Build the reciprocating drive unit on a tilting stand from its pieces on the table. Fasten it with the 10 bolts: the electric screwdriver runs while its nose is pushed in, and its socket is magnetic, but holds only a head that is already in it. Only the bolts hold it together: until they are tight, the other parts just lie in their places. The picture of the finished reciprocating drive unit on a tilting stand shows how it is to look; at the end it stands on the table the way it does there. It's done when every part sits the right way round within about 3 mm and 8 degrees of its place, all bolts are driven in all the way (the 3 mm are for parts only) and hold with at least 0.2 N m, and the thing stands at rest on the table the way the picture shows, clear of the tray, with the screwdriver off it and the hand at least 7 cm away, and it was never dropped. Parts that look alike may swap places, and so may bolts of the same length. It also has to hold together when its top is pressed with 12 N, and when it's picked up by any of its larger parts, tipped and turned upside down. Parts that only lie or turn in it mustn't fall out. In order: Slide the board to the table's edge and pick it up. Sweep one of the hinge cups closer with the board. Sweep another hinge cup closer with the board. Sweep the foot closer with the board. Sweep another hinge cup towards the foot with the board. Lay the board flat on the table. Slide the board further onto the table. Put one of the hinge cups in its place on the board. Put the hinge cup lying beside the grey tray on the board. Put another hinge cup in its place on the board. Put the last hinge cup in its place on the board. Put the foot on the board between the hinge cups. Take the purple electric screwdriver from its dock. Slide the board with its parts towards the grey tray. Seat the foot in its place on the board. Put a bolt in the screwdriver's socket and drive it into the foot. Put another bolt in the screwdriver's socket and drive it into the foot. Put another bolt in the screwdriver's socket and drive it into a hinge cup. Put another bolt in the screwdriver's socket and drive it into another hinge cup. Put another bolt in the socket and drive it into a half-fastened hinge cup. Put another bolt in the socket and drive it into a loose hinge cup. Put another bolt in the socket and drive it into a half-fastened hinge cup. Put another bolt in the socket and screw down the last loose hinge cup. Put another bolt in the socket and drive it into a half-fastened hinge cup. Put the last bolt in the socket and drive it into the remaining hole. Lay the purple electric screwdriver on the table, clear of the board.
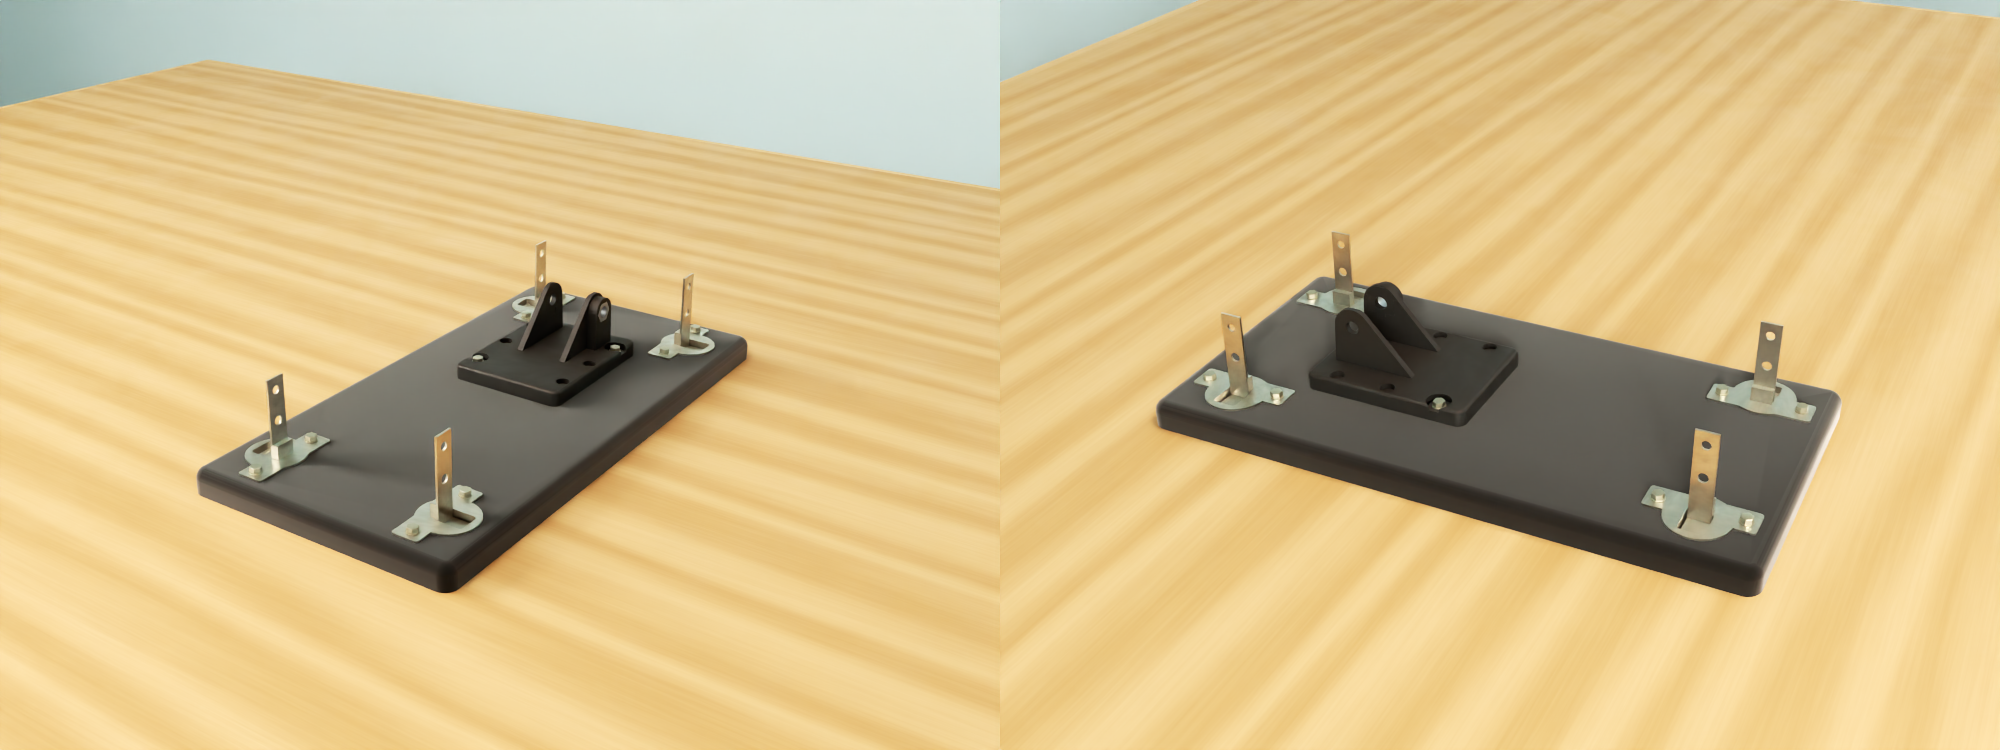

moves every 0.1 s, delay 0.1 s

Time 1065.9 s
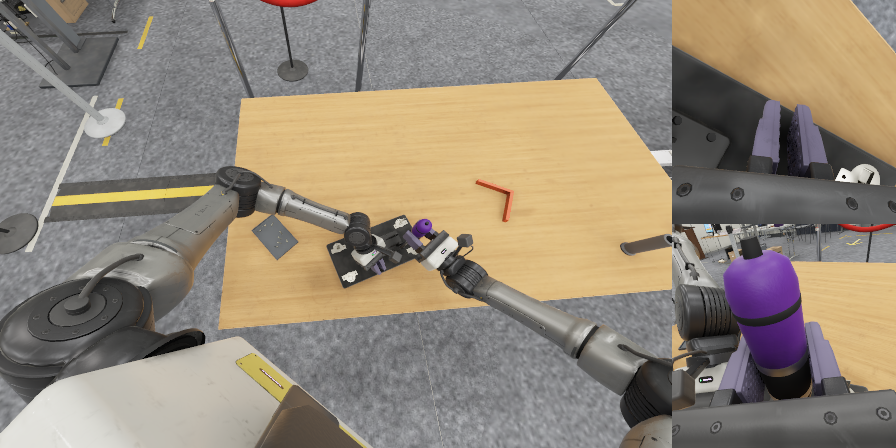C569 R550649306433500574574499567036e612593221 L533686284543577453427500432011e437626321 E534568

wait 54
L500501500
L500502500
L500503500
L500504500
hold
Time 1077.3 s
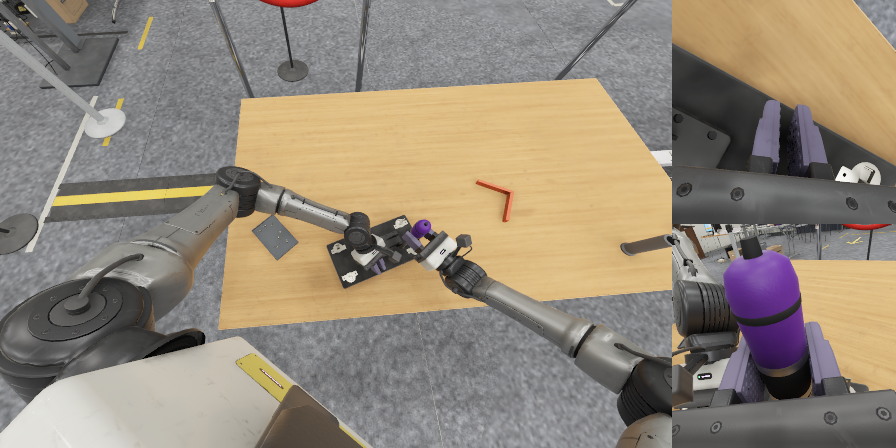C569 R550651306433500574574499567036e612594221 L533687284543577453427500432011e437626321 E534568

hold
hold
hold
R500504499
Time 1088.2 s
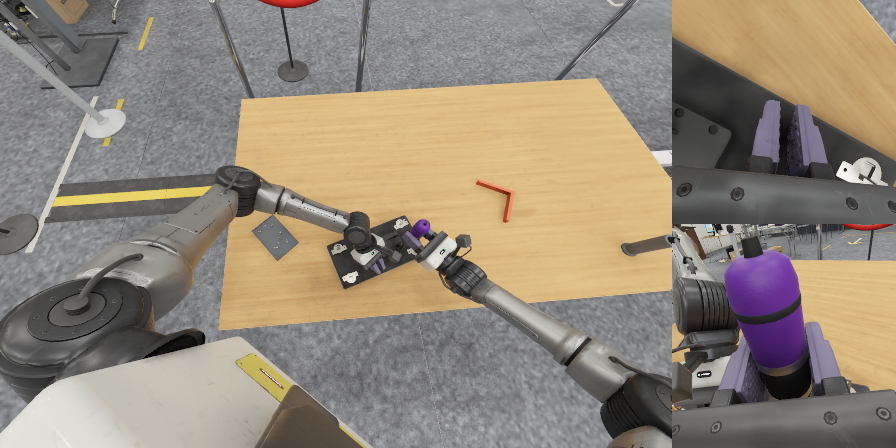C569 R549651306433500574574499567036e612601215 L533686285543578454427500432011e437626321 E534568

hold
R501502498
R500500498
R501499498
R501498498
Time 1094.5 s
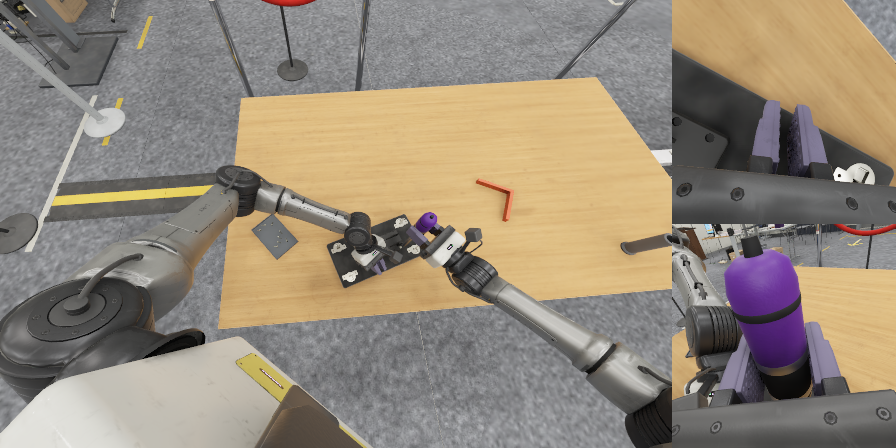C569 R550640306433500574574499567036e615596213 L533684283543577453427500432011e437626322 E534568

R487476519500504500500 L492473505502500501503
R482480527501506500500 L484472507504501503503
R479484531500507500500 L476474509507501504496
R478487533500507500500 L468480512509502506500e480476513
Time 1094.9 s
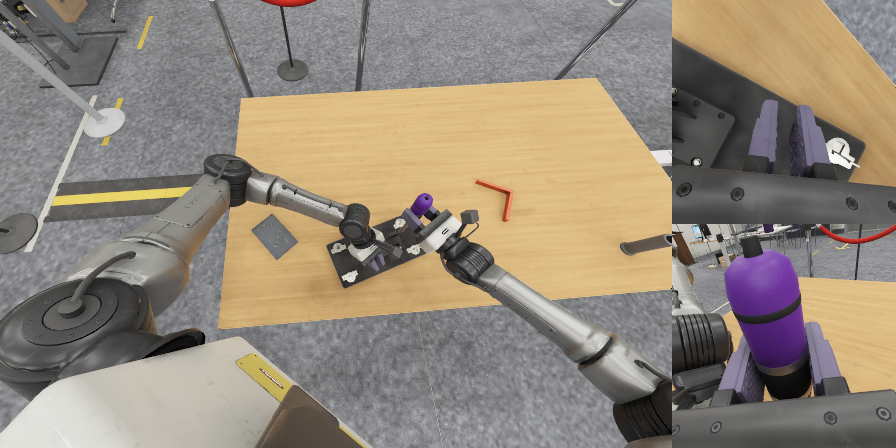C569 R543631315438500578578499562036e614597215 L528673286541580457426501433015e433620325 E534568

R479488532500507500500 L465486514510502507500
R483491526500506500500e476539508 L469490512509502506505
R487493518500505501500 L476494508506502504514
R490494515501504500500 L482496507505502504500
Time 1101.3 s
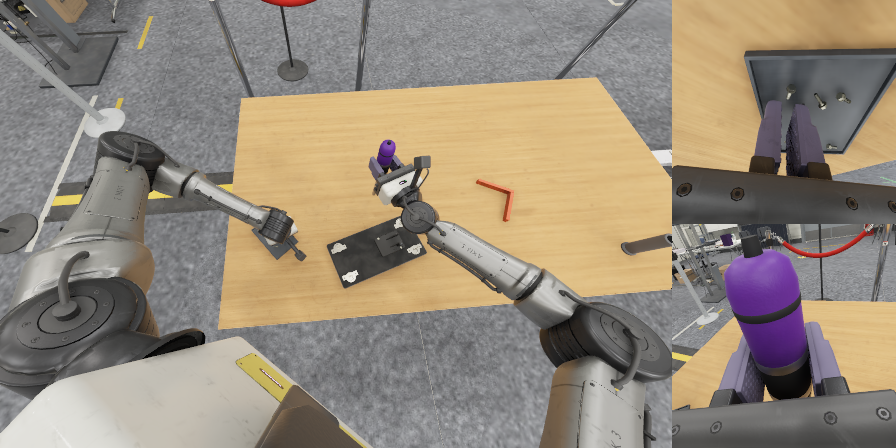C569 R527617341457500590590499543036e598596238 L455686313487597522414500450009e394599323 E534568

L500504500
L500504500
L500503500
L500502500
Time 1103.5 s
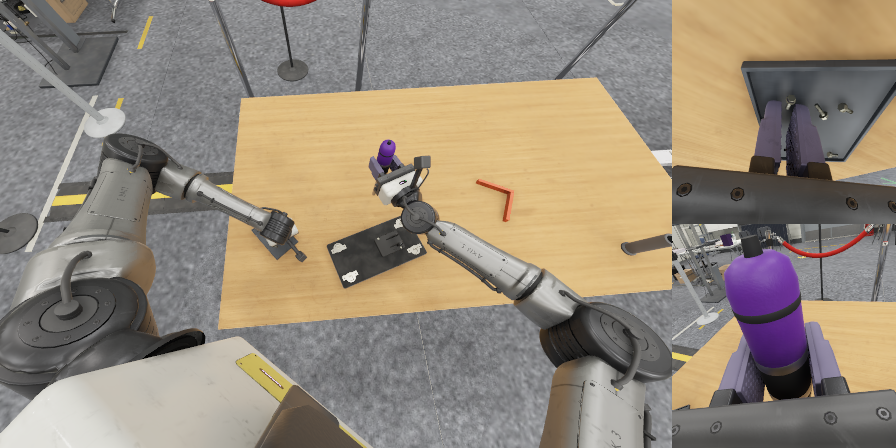C569 R527617341457500590590499543036e598596238 L455687313487597522414500450003e394600323 E534568

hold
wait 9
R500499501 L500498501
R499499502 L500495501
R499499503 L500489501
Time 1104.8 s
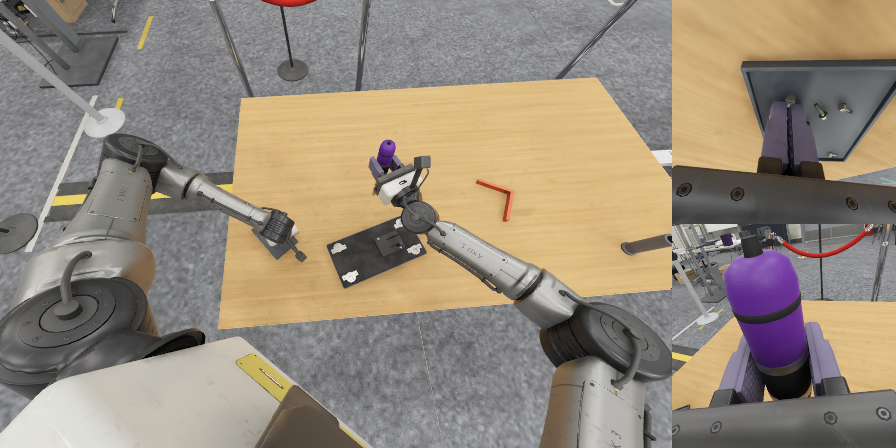C569 R527617341457500590590499543036e598596238 L455687313487597522414500450002e394599323 E534568

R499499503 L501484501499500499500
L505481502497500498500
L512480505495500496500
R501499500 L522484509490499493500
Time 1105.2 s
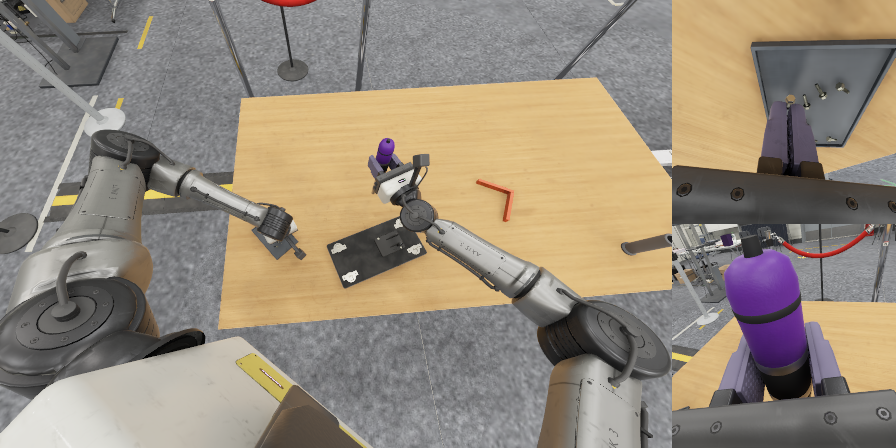C569 R527617342457500590590499543036e597596239 L456680314489597519414500450002e392595324 E534568

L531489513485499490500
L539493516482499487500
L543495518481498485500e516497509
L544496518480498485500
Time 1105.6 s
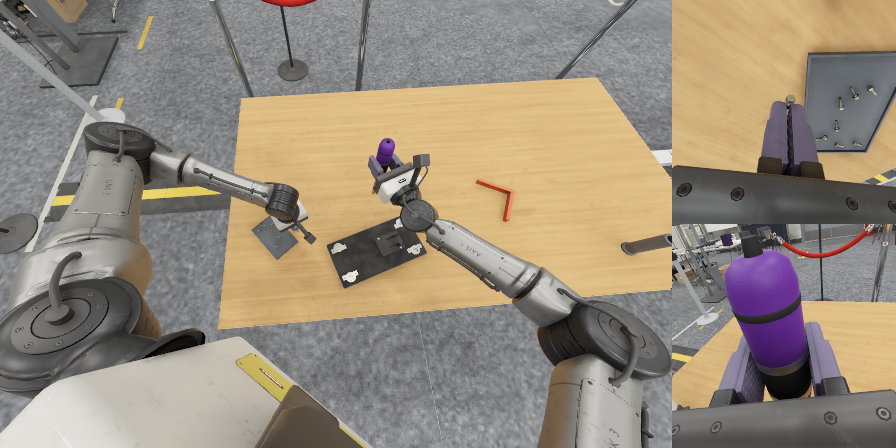C569 R527617342457500590590499543036e598596239 L468676319502600500414502448002e394593326 E534568

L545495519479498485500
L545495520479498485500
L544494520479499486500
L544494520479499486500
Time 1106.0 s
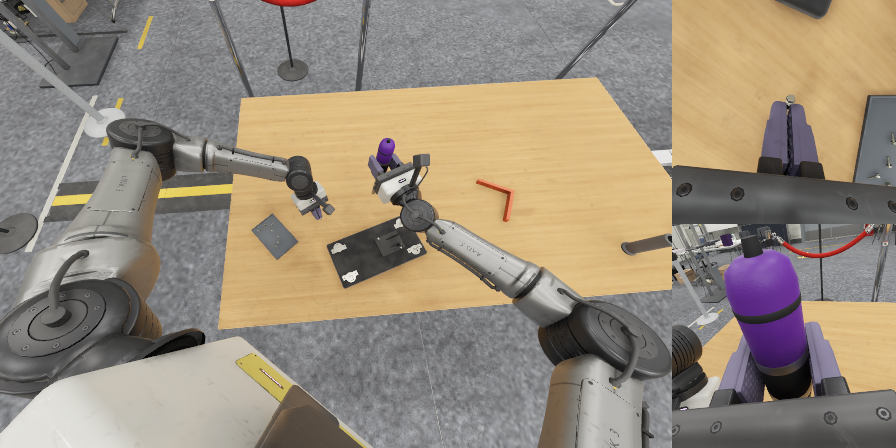C569 R527617342457500590590499543036e598596239 L490673328526591467417504444002e407597329 E534568

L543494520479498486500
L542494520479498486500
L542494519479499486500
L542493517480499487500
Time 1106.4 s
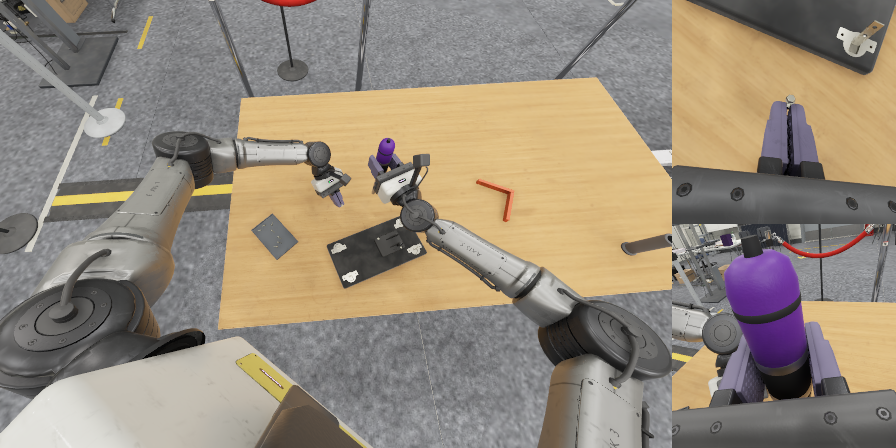C569 R527617342457500590590499543036e598596239 L508670337543568442419502442002e425608329 E534568

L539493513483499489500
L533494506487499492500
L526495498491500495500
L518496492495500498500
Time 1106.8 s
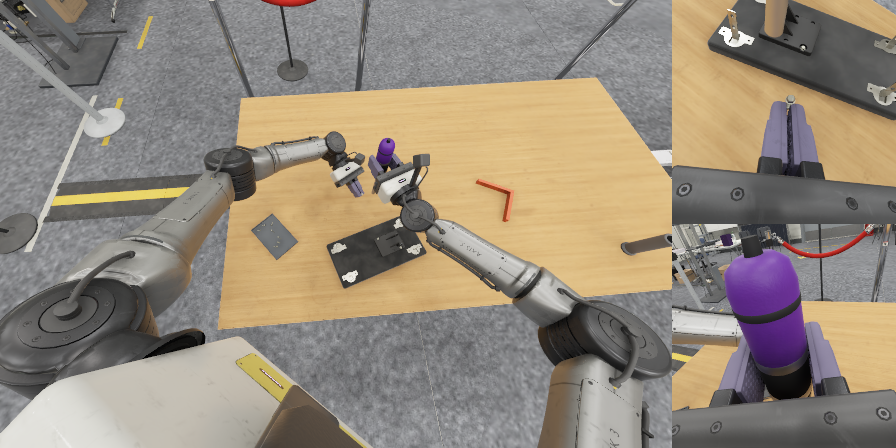C569 R527617342457500590590499543036e597596239 L524667342553546428419500441002e444614326 E534568

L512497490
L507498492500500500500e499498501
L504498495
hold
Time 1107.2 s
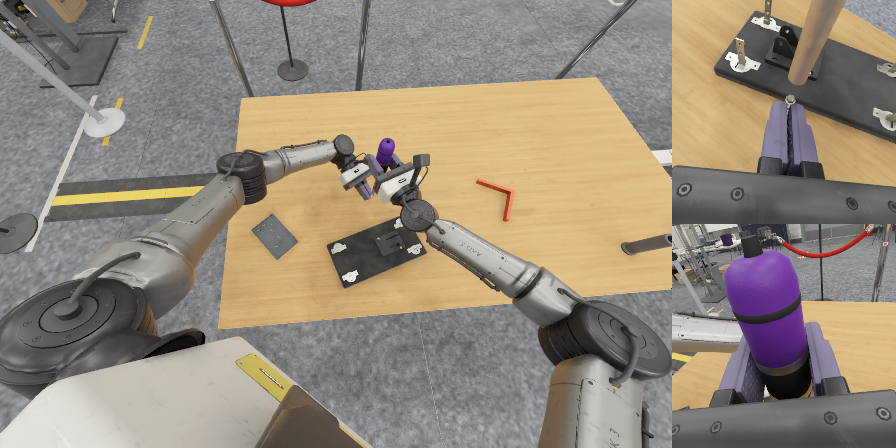C569 R527617342457500590590499543036e598596239 L529666338553543427419500441002e445614326 E534568

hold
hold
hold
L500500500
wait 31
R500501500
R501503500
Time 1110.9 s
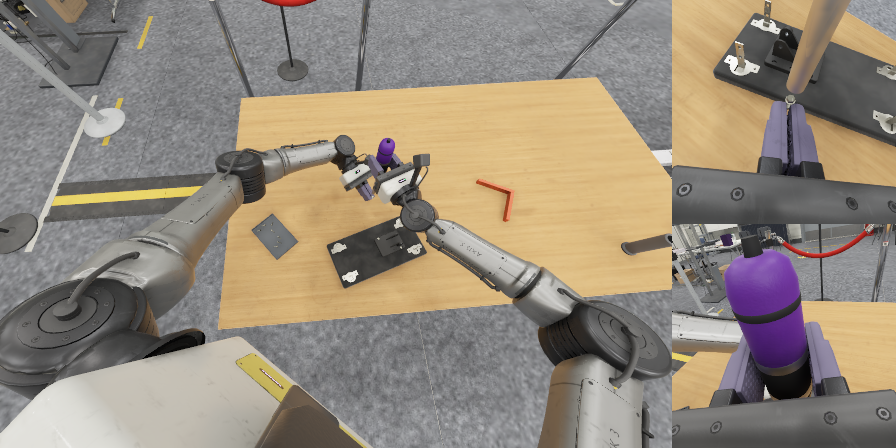C569 R527617342457500590590499543036e598596239 L529666338553543427419500441002e445614326 E534568

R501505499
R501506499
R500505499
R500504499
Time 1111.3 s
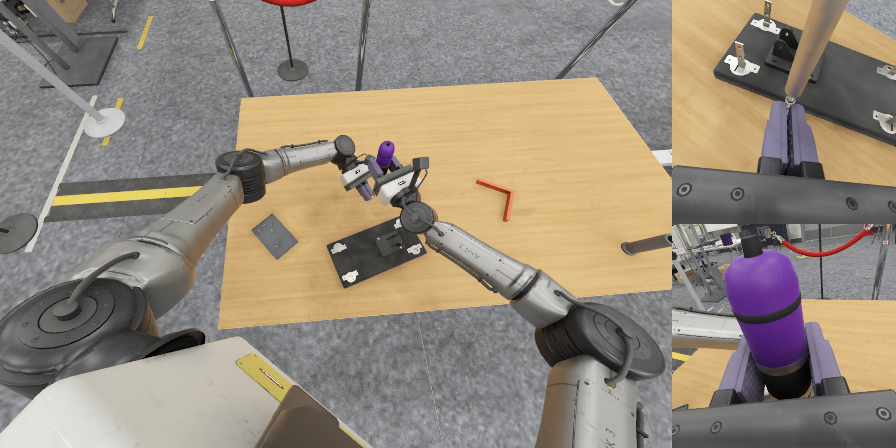C569 R527620341457500590590499543036e597599238 L529666337553543427419500441002e445614326 E534568

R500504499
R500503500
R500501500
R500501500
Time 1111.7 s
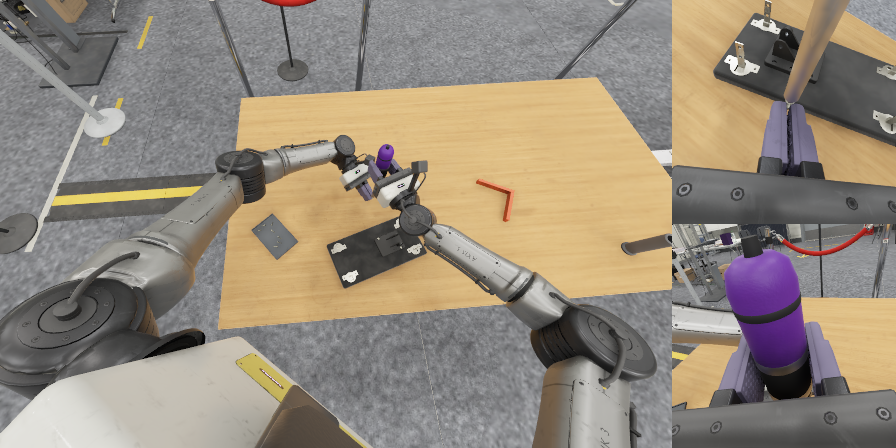C569 R527621341457500590590499543036e597600237 L529666337553543427419500441002e445614326 E534568

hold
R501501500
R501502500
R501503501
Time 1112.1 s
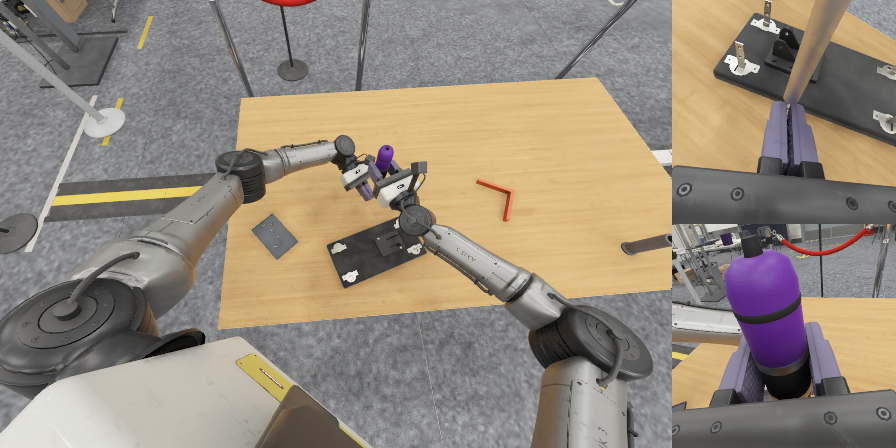C569 R527622341456500590590499544036e597601237 L529666338553543427419500441002e445614326 E534568

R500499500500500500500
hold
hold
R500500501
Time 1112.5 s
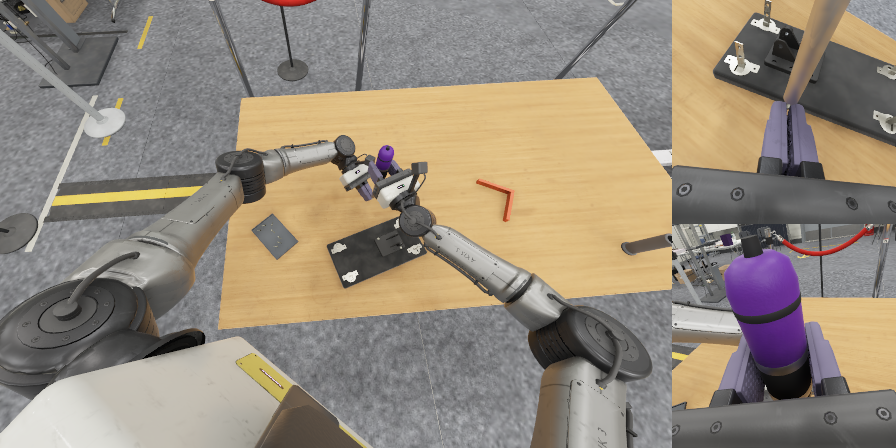C569 R527622341457500590590500543036e597601237 L529666338553543427419500441002e445614326 E534568

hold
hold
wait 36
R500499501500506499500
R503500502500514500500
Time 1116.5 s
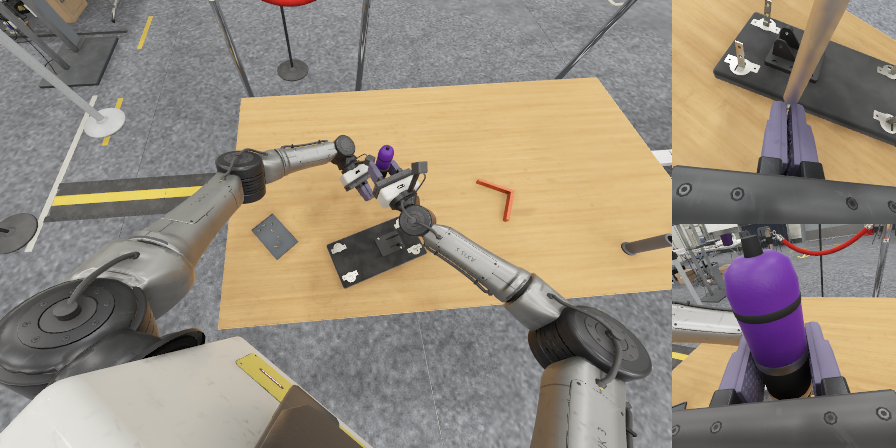C569 R527622341458500591591500542036e597601237 L529666338553543427419500441002e445614326 E534568

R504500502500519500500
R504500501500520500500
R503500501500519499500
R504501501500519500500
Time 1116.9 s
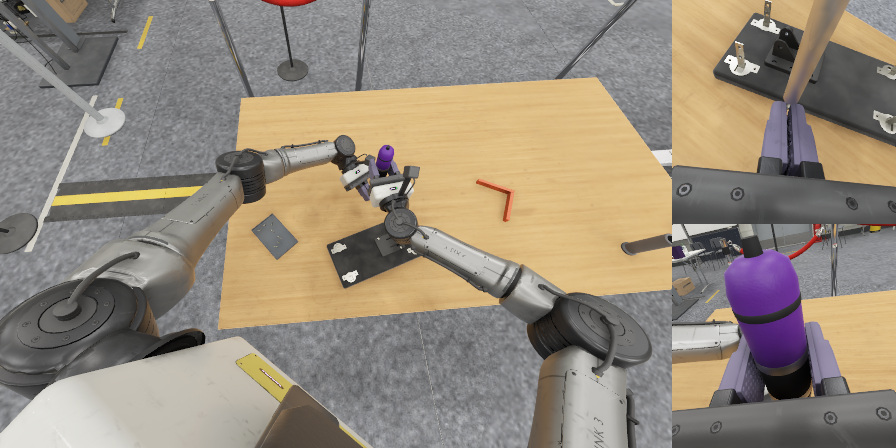C569 R529622341483500599599500517036e594597242 L529666337553543427419500441002e445614326 E534568

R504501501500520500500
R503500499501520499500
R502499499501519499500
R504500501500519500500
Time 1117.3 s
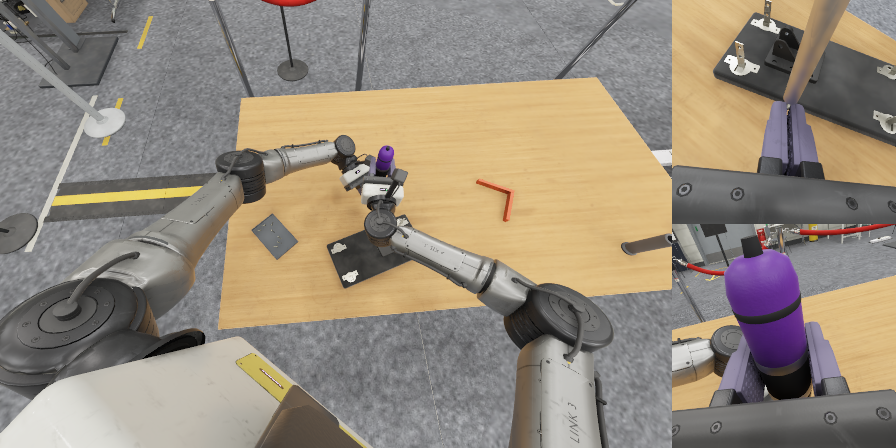C569 R530622341516500599599499484036e586603247 L529666337553543427419500441001e445614326 E534568

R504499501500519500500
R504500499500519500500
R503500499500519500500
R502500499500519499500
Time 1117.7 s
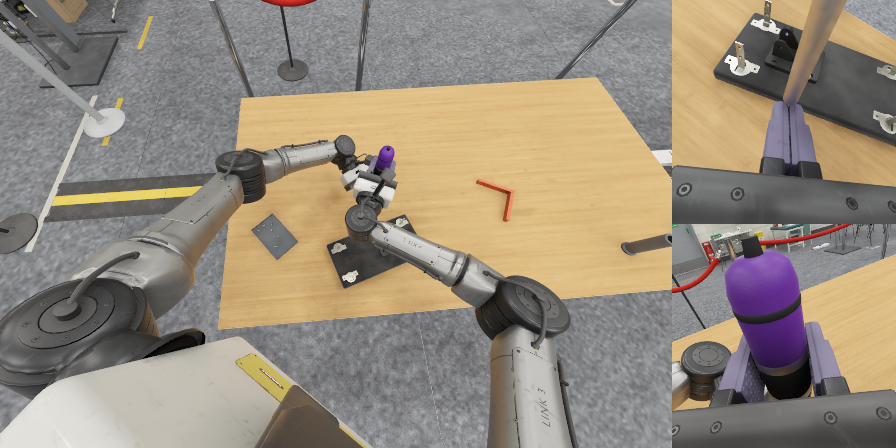C569 R532623341543501590590500457036e577607251 L529666337553543427419500441001e445614326 E534568

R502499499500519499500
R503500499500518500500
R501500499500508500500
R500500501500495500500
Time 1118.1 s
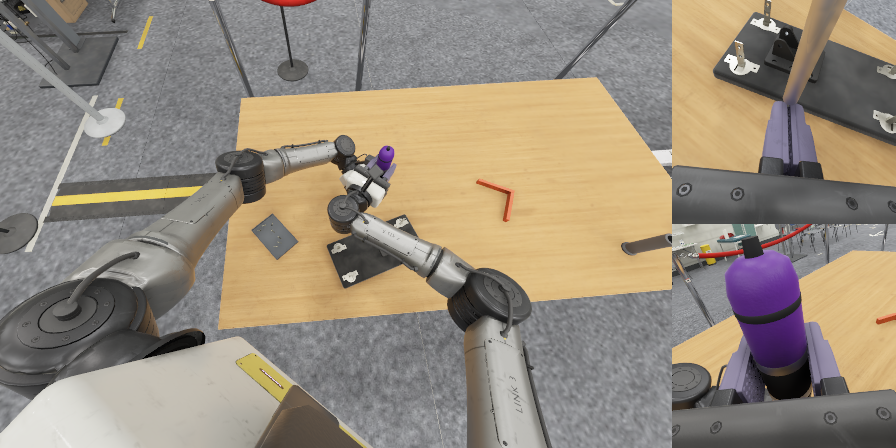C569 R533623341563500578578499437036e568610254 L528666338553543427419500441001e445614326 E534568

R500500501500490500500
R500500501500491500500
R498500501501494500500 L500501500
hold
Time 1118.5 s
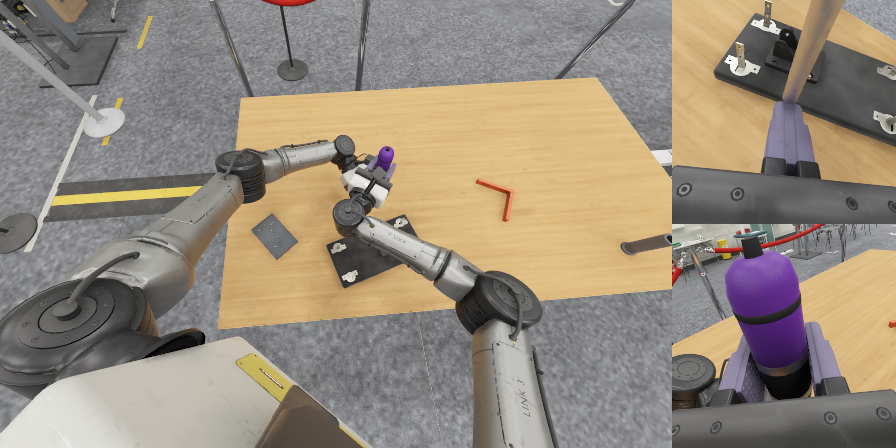C569 R533623341553500585585499447036e572609252 L529666338553543427419500441000e445614326 E534568

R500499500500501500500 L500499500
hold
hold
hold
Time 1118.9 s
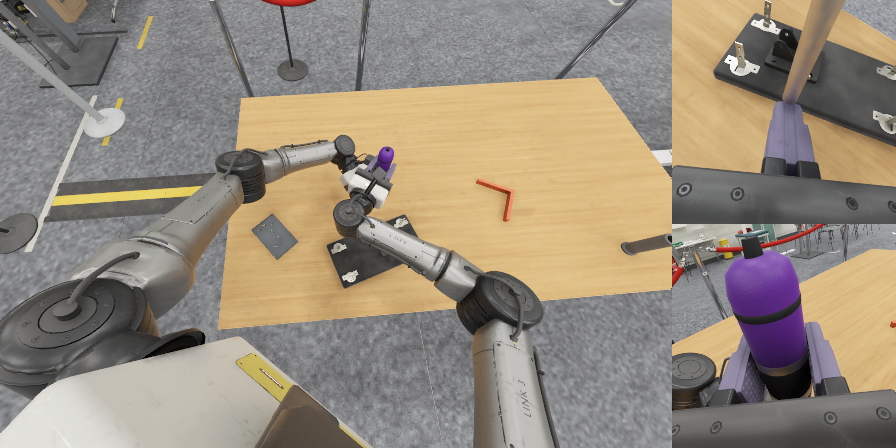C569 R533623341554501584584498446036e572609252 L529666338553543427419500441000e445614326 E534568

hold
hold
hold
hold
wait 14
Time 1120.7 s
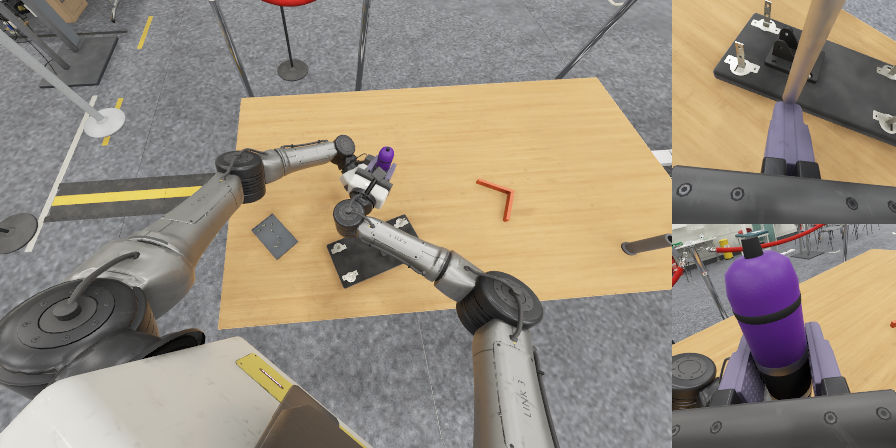C569 R533623341554501584584499446036e572609252 L529666338553543427419500441000e445614326 E534568

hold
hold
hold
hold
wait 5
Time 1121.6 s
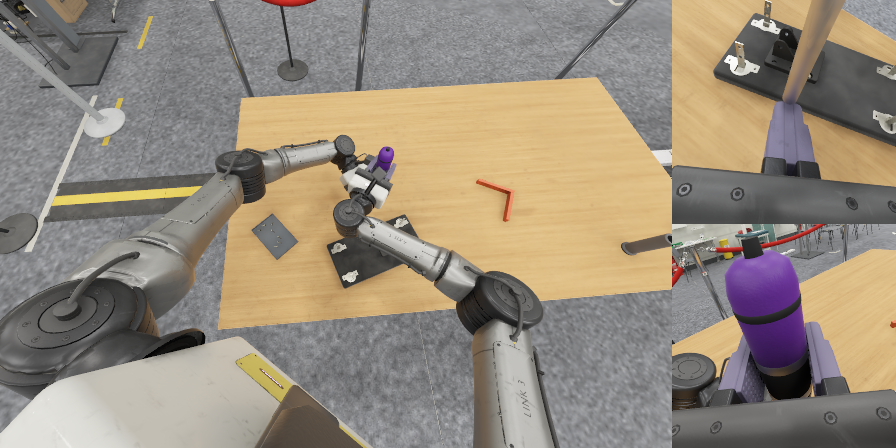C569 R533623341554501584584499446036e572609252 L529666338553543427419500441000e445614326 E534568

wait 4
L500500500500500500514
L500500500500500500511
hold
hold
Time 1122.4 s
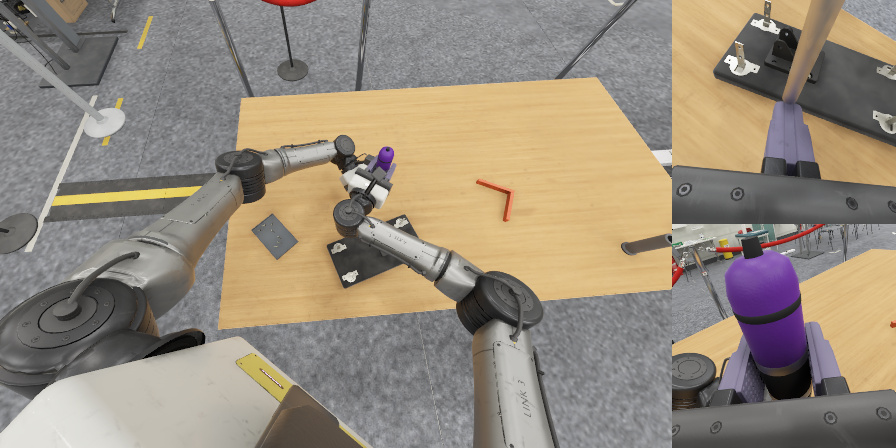C569 R533623341554501584584498446036e572609252 L529666338553543427419500441000e445614326 E534568

hold
hold
hold
hold
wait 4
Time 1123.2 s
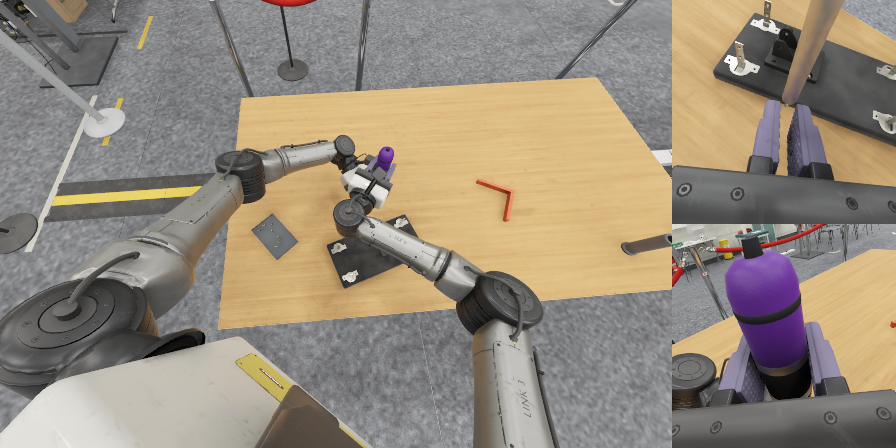C569 R533623341554501584584499446036e572609252 L529666338553543427419500441011e445614326 E534568

hold
hold
hold
hold
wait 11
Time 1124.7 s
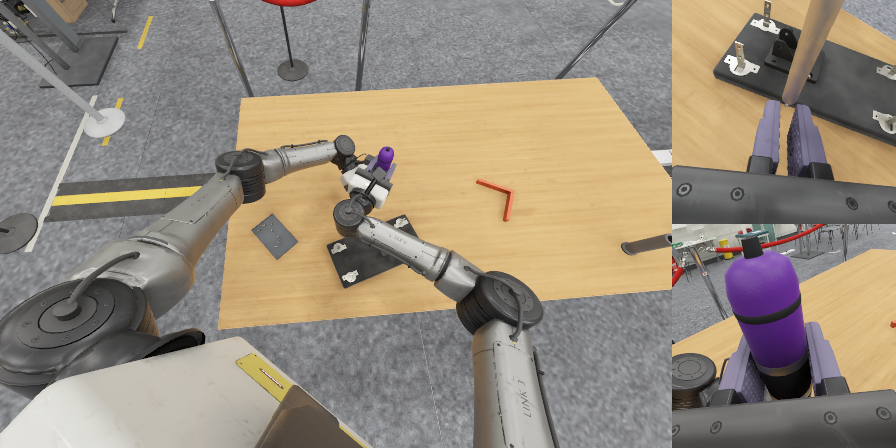C569 R533623341554501584584499446036e572609252 L529666338553543427419500441011e445614326 E534568

hold
hold
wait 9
R500498500 L500500501
R500497500 L499500503
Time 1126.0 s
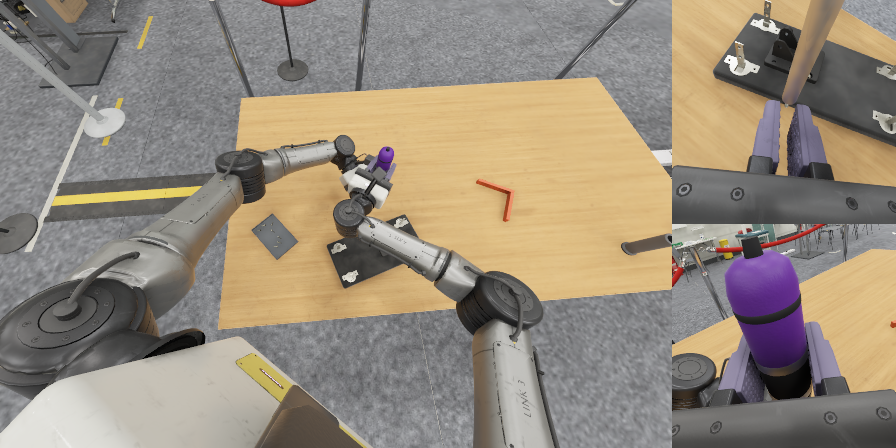C569 R533623341554501584584499446036e572609252 L529666338553543427419500441011e445614326 E534568

R501495500 L497501506
R503493498500498500500 L494502509
R506494494500495500500 L492502509
R512498488500491500500 L492502506502501501500
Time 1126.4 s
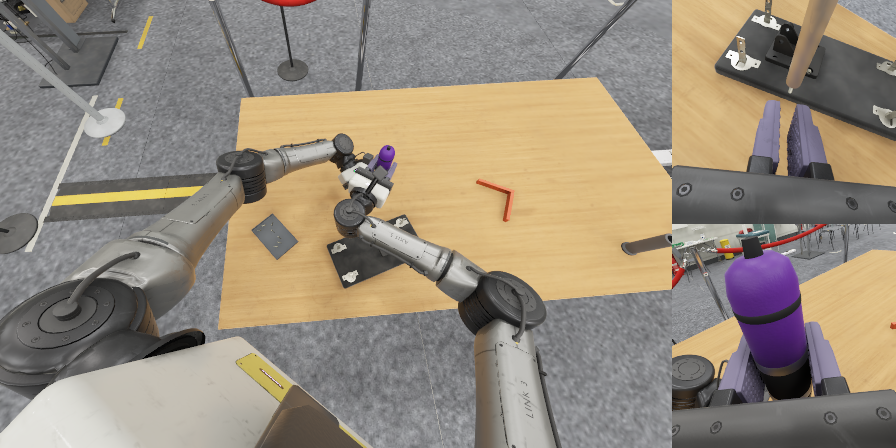C569 R533621340552501586586499448036e576608251 L527666340553543427419500441011e446614326 E534568

R516502482500486500500 L495503496503502502500
R520505477501482500500 L499503483505503502500
R522506474501480500500 L504503470506503503500
R521506473500480500500 L507502461507504504500
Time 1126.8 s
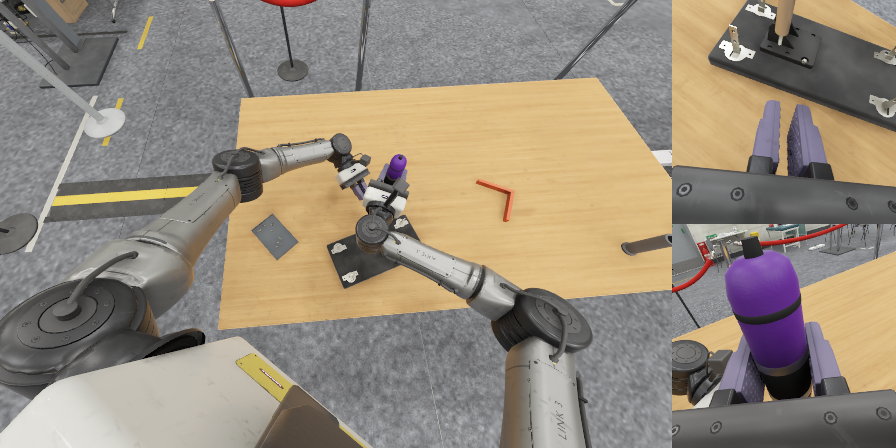C569 R540622331532500595595499468035e594605238 L525668336550549428417501444011e440614326 E534568

R521506474500480500500e540485461 L510502456508505505500e490494504
R522506474501480500500 L511502454508505505500
R522506473501480500500 L511501454508505504500
R521507472500479500500 L511501454508505504500
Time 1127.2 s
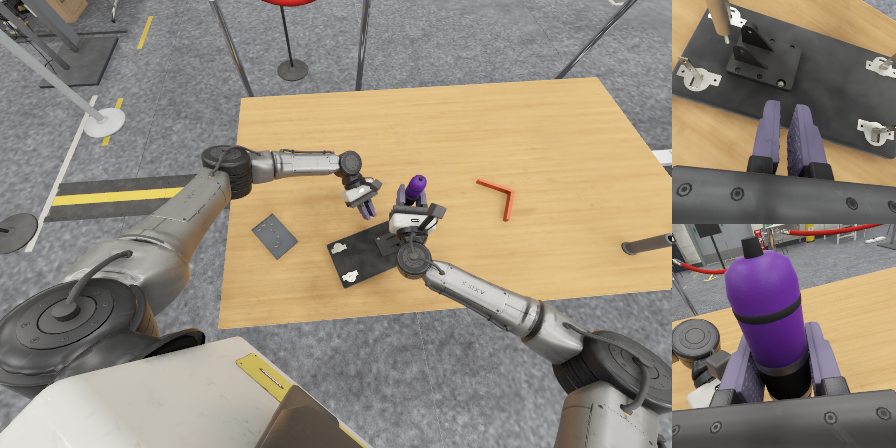C569 R549625320502499600600499498035e609600220 L529668317541560432414501449011e438611328 E534568

R521508472500480500500 L511501454508505504500
R520508474500481500500e518494457 L511500454508506505500
R518510476500483500500 L511501456507505505500
R514513481500487500500 L510504460507505504500
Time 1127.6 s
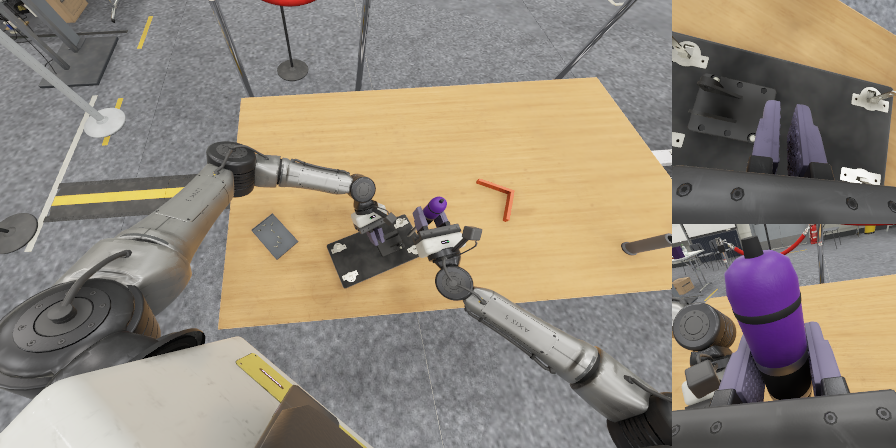C569 R556628309477499597597500523036e616598206 L533669299532570436410501456011e442610328 E534568

R509518487500491500500 L507509466506504503500e521498499
R503521495 L505514476504503502500
R501521500 L504518488
R500519501 L502520496501501501500
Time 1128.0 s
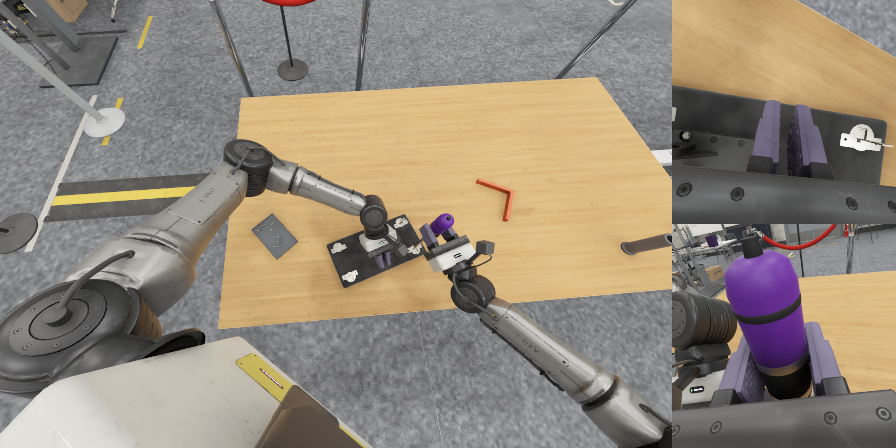C569 R561635303463499593593499537036e617601197 L537673284525576441408501461011e450609327 E534568

R501516500 L501520500
R501511500 L501516501
R500506500 L501511501
L501507501
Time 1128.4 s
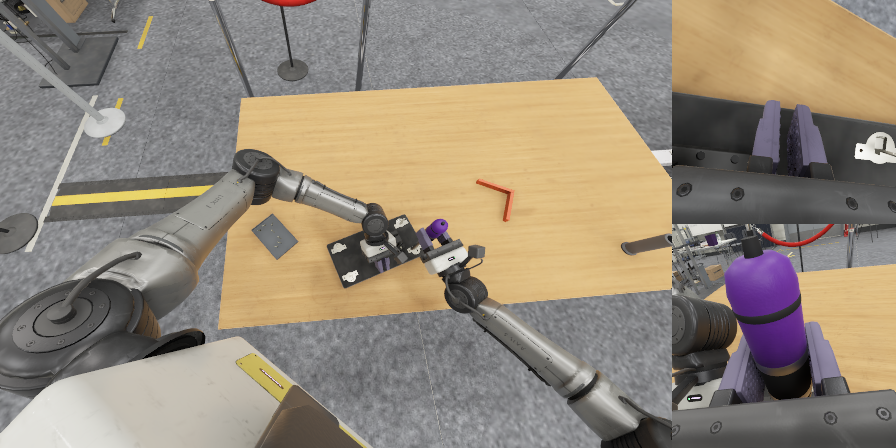C569 R561643303463499593593499537036e615605198 L537682283524577441407500462011e453614324 E534568

L501504500
hold
L501502500
hold
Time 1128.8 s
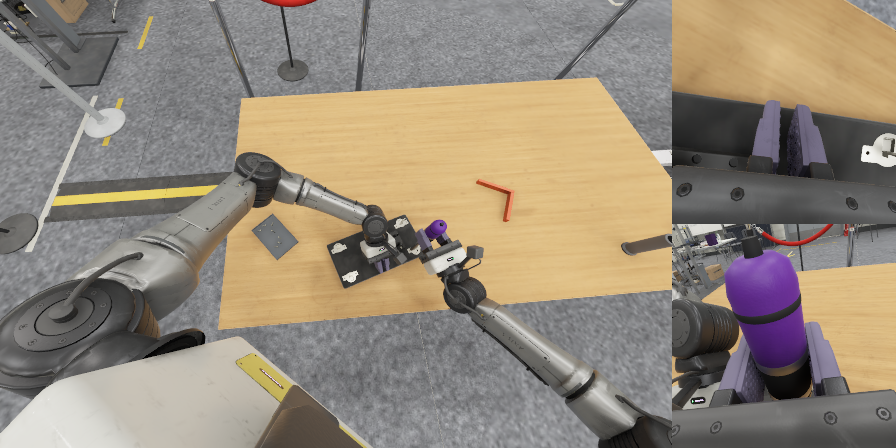C569 R561643303463499593593500537036e615605198 L538683283524577441407500462011e453615324 E534568

hold
hold
hold
hold
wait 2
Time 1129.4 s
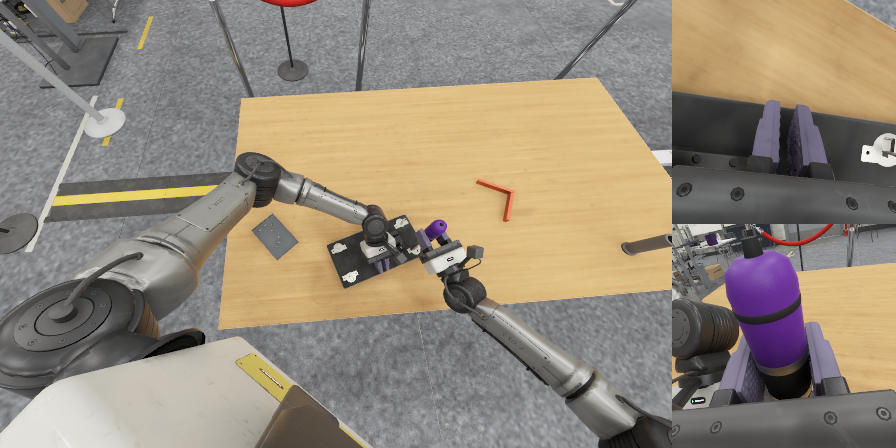C569 R561643303463499593593500537036e615605198 L538683283524577441407500462011e453615324 E534568

hold
hold
hold
hold
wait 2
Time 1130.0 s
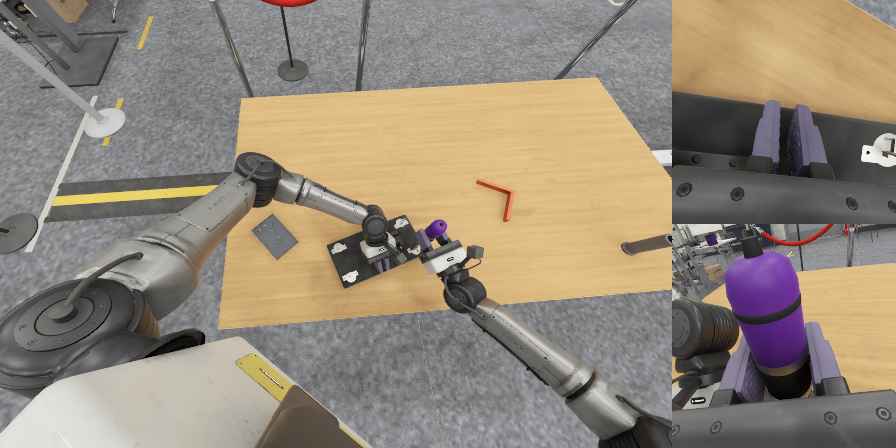C569 R561643303463499593593500537036e615605198 L538683283524577441407500462011e453615324 E534568

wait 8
L500503499
hold
hold
R500501500
